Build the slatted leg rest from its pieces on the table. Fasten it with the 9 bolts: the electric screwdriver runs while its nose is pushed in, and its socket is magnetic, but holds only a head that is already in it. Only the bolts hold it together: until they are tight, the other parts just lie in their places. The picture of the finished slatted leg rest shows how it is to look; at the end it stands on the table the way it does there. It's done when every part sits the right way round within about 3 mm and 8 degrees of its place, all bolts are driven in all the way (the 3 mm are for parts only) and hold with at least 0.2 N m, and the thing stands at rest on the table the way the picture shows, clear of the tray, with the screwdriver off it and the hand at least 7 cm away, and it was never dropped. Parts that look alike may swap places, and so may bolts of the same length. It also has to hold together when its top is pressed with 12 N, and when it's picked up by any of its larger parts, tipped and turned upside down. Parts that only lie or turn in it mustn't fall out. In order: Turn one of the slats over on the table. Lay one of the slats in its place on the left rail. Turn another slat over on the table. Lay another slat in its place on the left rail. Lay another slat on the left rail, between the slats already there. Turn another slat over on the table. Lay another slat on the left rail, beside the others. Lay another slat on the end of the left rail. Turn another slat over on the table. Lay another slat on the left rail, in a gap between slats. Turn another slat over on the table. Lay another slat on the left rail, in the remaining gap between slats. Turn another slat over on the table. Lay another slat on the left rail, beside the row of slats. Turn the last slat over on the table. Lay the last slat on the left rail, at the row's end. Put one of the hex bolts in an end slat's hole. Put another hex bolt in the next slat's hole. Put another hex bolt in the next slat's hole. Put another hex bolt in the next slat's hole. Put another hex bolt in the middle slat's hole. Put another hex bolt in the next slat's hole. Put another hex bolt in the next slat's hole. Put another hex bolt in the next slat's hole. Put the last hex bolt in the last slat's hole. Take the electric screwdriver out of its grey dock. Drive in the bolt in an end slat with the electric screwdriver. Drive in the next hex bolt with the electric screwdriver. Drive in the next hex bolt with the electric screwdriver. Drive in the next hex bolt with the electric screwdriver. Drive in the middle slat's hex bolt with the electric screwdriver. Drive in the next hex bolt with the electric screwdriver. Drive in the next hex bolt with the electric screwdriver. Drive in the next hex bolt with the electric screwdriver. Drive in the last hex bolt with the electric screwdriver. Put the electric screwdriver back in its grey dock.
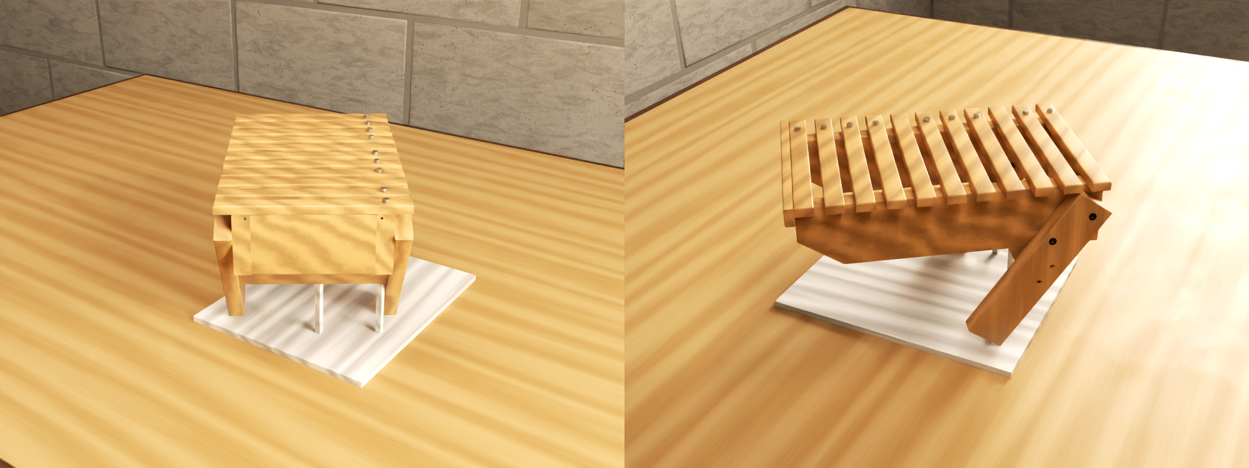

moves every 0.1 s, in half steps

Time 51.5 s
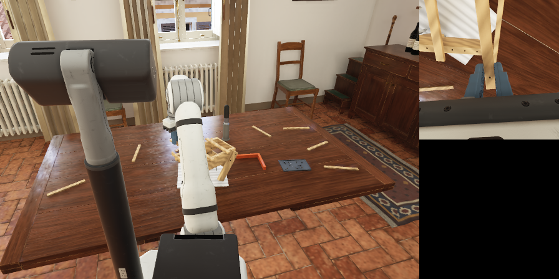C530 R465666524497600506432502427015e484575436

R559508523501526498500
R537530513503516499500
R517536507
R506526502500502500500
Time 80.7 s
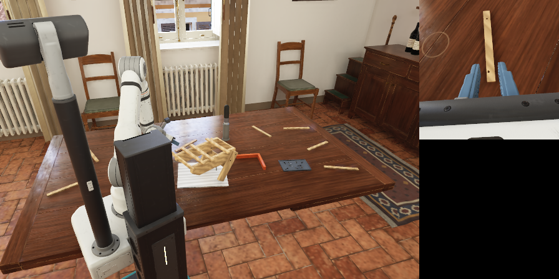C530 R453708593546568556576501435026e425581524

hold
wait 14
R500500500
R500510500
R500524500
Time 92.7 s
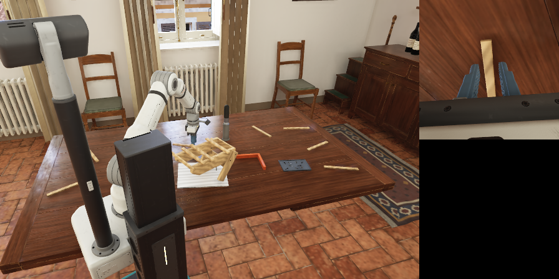C530 R475717604500600503481503402029e452599535

R408506518
R424504516
R438500513
R456496509
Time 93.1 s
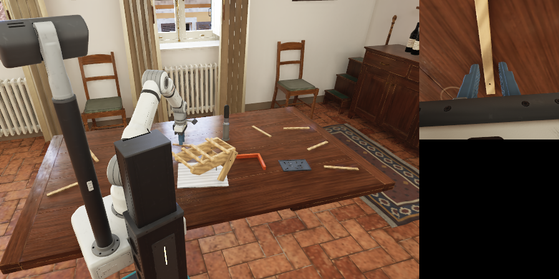C530 R458718608500600503481503402029e443598537

R472498505
R485500504
hold
hold
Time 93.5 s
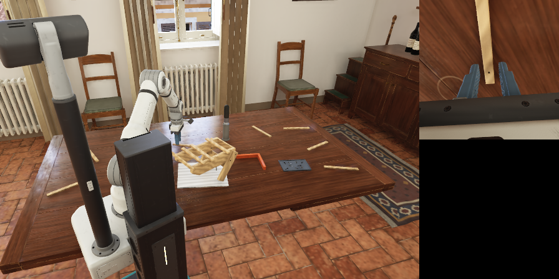C530 R454718609500600503481503402029e441598538

hold
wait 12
R502504501
R502512501
R503516499
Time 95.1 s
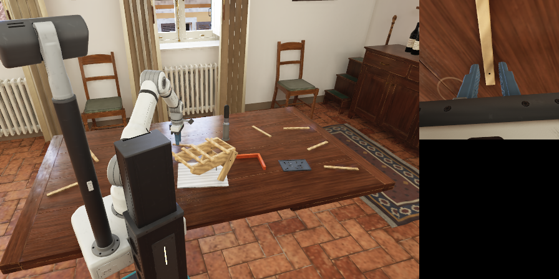C530 R455719609500600503481503402029e441599538

R503514499
R502508501
R502504501
R501502503
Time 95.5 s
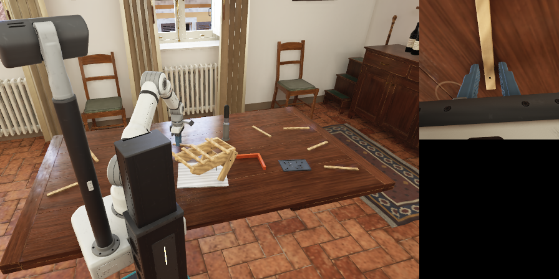C530 R455721609500600503481503402029e441601539

R499502502
hold
hold
R500500500500500500483
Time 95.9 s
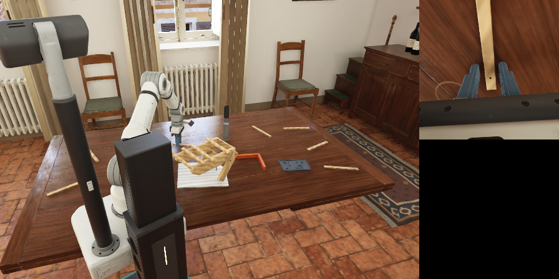C530 R455721609500600503481503402029e441601539

hold
hold
hold
hold
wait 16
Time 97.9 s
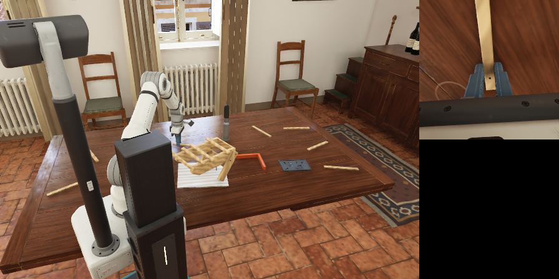C530 R455721609500600503481503402015e441601539

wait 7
R501490498
R501478498
R506456492500502500500
R512436482500504500500
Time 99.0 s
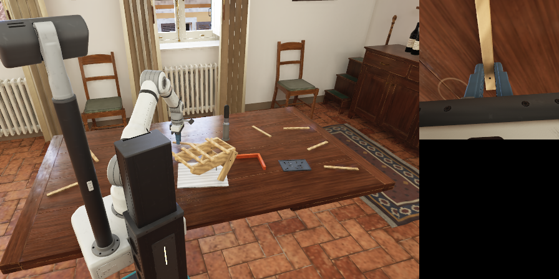C530 R455717609500600503480503402015e441598537

R524416468500508500500
R532406459499512502500
R539404456499512502500
R542406459499512502500
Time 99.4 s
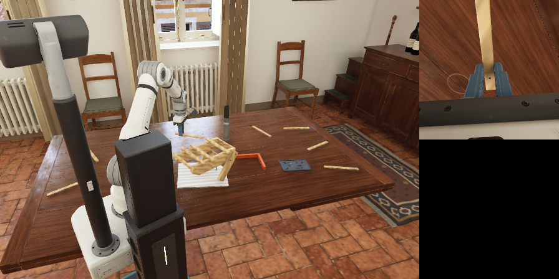C530 R462698601500600503473503404015e443585526

R541406460499514502500
R538406458499514502500
R539414449500516500500
R544428438501518503500
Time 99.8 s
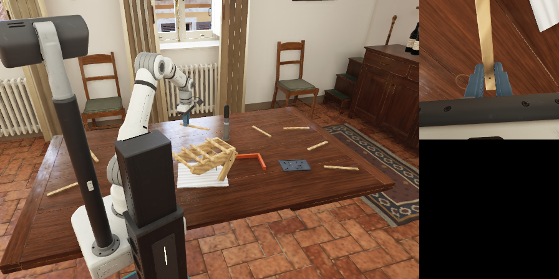C530 R470678591499600504463503407015e444574513

R549450424501522503500
R552470417501526503500
R552486409501528503500
R552496405501528503500
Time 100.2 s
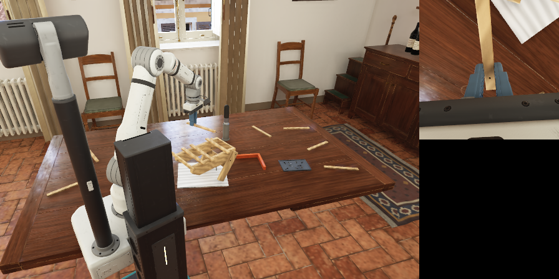C530 R481671574497600505447503415015e447567499

R549494403501528503500
R543486401502528501500
R536476404500526500500
R532472410500526500500
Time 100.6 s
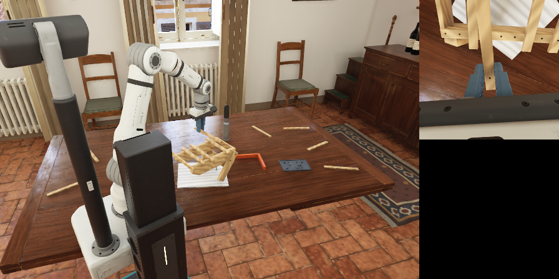C530 R490668553497600507431503428015e446561485

R524492432499520502500
R515524457499512502500
R508536481500506500500
R502528494
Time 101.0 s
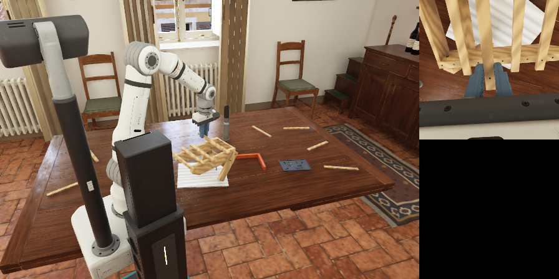C530 R494671543497600508423503436015e446560480

R499514497
hold
hold
hold
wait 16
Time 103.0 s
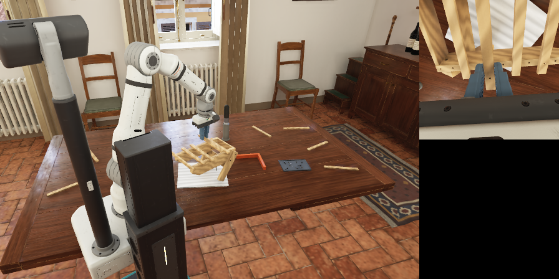C530 R494673543497600508423503436015e447560481

R499504502
R499512502
R497518501
R496522499
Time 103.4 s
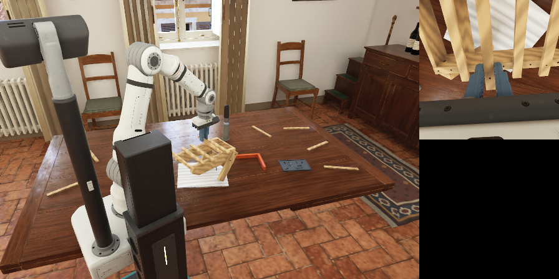C530 R494675543497600508423503436015e447560482

R496522499
R497520501
R500514500
R500508500
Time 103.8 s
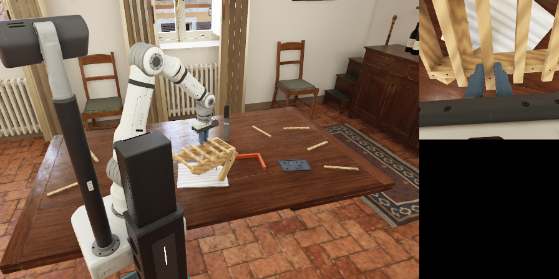C530 R493679543497600508423503436015e449561484

hold
R499502502
hold
R500502500
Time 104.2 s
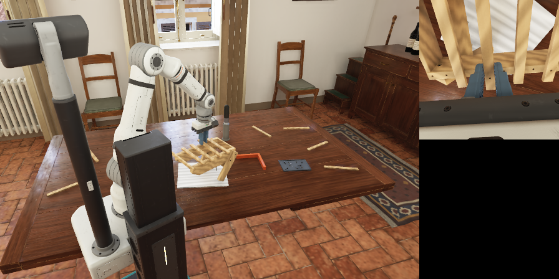C530 R493680543497600508423503436015e449561484

hold
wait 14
R500504500
R500508500
R500508500
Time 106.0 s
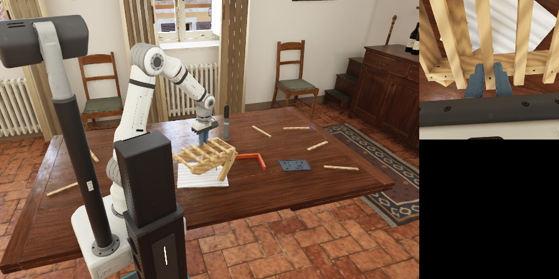C530 R493681543497600508423503436015e449561485

R500508500
R500506500
R502506501
hold
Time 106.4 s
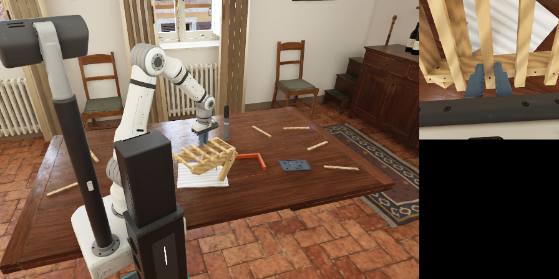C530 R493682543497600508423503436015e450562485

hold
hold
R502502501500498500514
R502502501500498500505
hold
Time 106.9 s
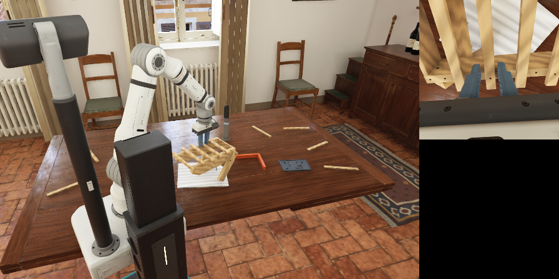C530 R494682543497600508423503436022e450562486

hold
hold
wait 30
R501490498
R501476498500500500530
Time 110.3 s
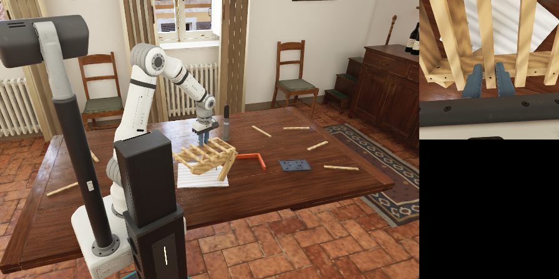C530 R494681543497600508424503436020e450562485

R489468502500492500500
R470470509500480500500
R458480512500470500500
R451492512500464500500
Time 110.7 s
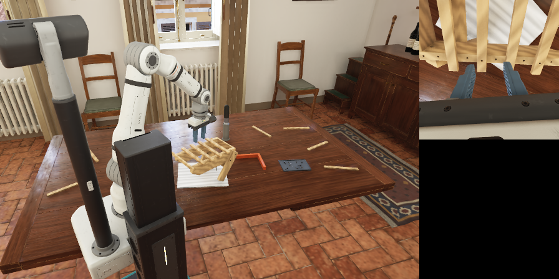C530 R487676545496600507435503424046e446560482

R449498514498462499500
R447496515498462499500
R447496517500462500500
R449498519500462500500
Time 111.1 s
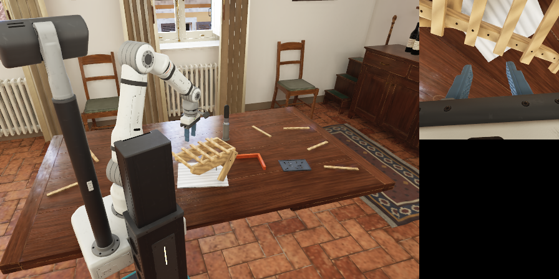C530 R476675548495600505459503409050e441559482

R450500517500462500500
R449500514500462500500
R449498514500462500500
R448496516500462500500
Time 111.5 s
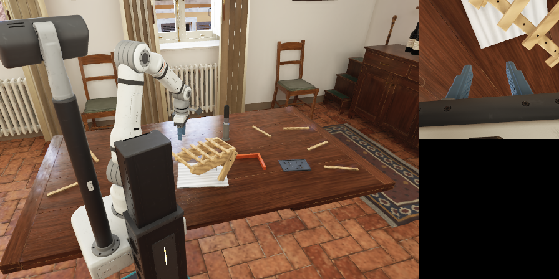C530 R465675552495600504486503401050e438559483

R447496517500462500500
R446498516500462500500
R448498516500462500500
R451498515501462498500
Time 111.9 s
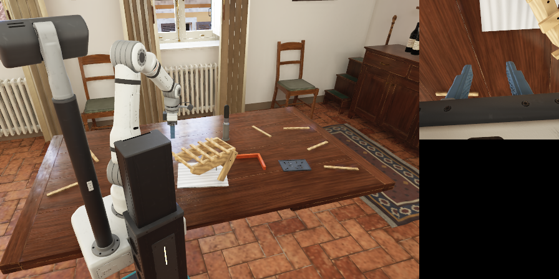C530 R454674555495600502514503401050e434559484

R449498514501462498500
R448498513500462500500
R447496515500462500500
R448496516500462500500
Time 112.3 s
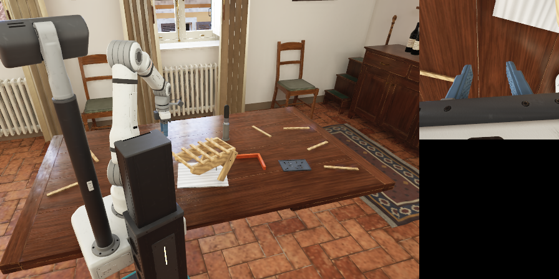C530 R442674558495600501542503409050e431559485

R448496516500464500500
R448496516500464500500
R448496516501462498500
R448496516503462499500
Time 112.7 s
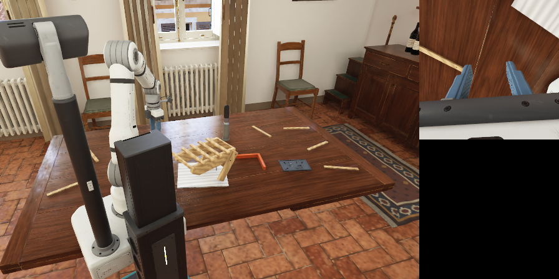C530 R431673561496600500565502424050e428559486

R449498519502462501500
R448500520500462500500
R446502519500462500500
R444500515500462500500
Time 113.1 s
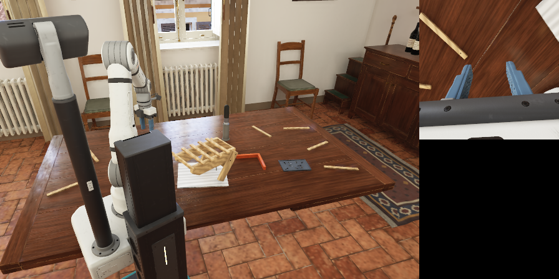C530 R420673565497600499584503445050e424560489

R447498515502462501500
R450496517503462499500
R450496517503462499500
R447496517500462500500
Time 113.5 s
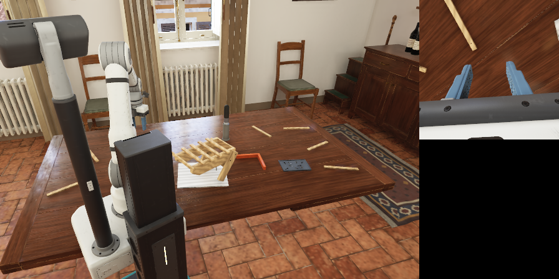C530 R409672569497600500596503471050e420561491

R450496517500464500500
R454498515502466501500
R462498510502470501500
R469498510502476501500
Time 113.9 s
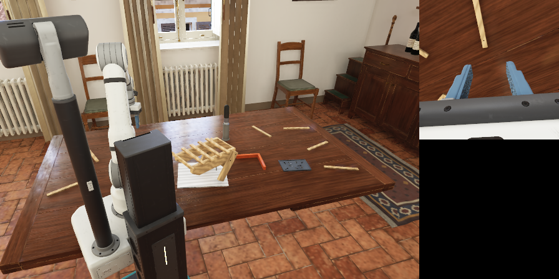C530 R399672571497600500600503494050e417562494

R477498509500484500500
R485500504500490500500
R493500503500494500500
hold
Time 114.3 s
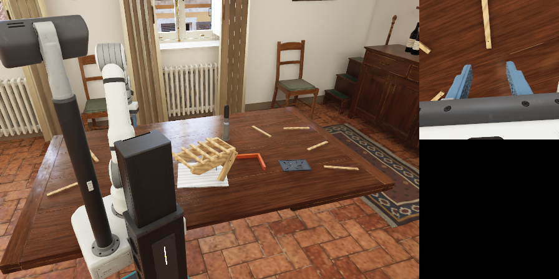C530 R396672572498600500600502502050e415563495

hold
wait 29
R498500499500500500478
R500508500
R500520500
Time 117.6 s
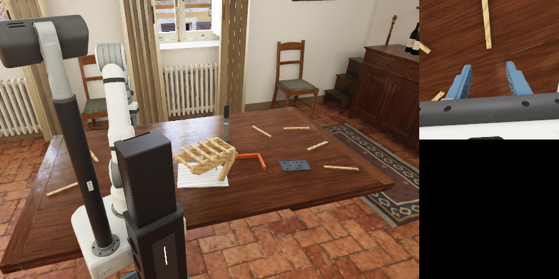C530 R396672572497600500600503501048e415563496

R500542500
R497562501
R498578503
R500590507
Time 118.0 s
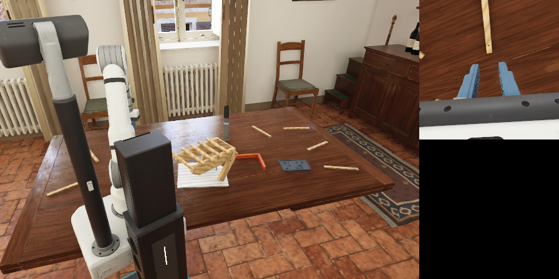C530 R396684573498600499600502501028e414566502

R499594504
R496594502
R493588503
R494582506
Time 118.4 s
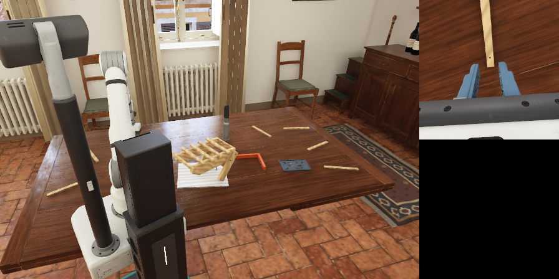C530 R395704574498600499600502501028e410574514

R498568503
R500552500
R503534499
R503522499
